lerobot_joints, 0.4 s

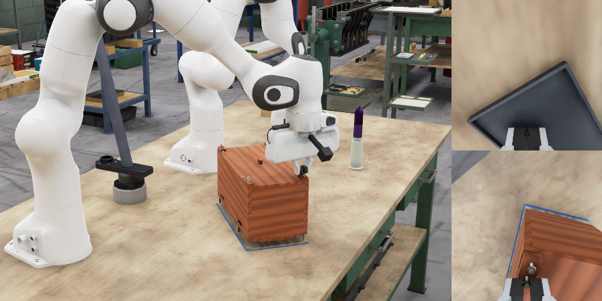R joints 25 19 10 114 -5 47 70, 556 -15 195, 0 0 -100, -54 -84 0, 6. L joints -59 22 -5 150 14 8 -178, 218 744 20, 0 0 -100, 99 -17 0, 2. Camera 1131 -1455 757, -46 83 -32, 88 48 -1
{"right_j1.pos": 24.9, "right_j2.pos": 19.4, "right_j3.pos": 10.5, "right_j4.pos": 114.3, "right_j5.pos": -4.6, "right_j6.pos": 46.8, "right_j7.pos": 70.5, "right_grip.pos": 8, "left_j1.pos": -59.3, "left_j2.pos": 22.2, "left_j3.pos": -5.3, "left_j4.pos": 149.9, "left_j5.pos": 13.9, "left_j6.pos": 8.1, "left_j7.pos": -177.9, "left_grip.pos": 3}

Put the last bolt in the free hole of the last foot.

{"right_j1.pos": 25.0, "right_j2.pos": 19.6, "right_j3.pos": 10.3, "right_j4.pos": 114.1, "right_j5.pos": -5.0, "right_j6.pos": 47.1, "right_j7.pos": 70.7, "right_grip.pos": 26, "left_j1.pos": -59.3, "left_j2.pos": 22.2, "left_j3.pos": -5.3, "left_j4.pos": 149.9, "left_j5.pos": 13.9, "left_j6.pos": 8.1, "left_j7.pos": -177.9, "left_grip.pos": 22}
